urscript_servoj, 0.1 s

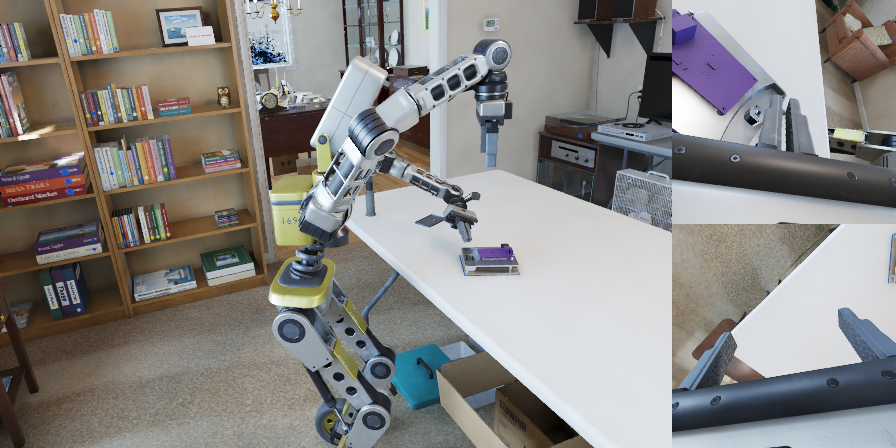R joints 150 23 -128 56 -42 114 -156, 442 -231 1277, 0 0 -100, 0 100 0, 110. L joints 62 73 -88 87 -22 57 -75, 437 271 857, 19 -88 -43, -81 -38 44, 6. Torso joints 366. Base. Camera 316 -1383 1580, -18 91 -37, 98 16 -8
servoj([2.6093, 0.4050, -2.2381, 0.9701, -0.7248, 1.9922, -2.7192]) # right
rq_move(0) # right
servoj([1.0791, 1.2816, -1.5307, 1.5147, -0.3862, 0.9923, -1.3172]) # left
rq_move(241) # left
set_torso([0.366])
set_base([0.000, 0.000, 0.0000])

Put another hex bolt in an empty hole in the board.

servoj([0.9969, 1.2283, -1.4538, 1.5237, -0.3368, 0.9541, -1.6476]) # left
rq_move(247) # left
set_base([0.000, 0.000, -0.0001])
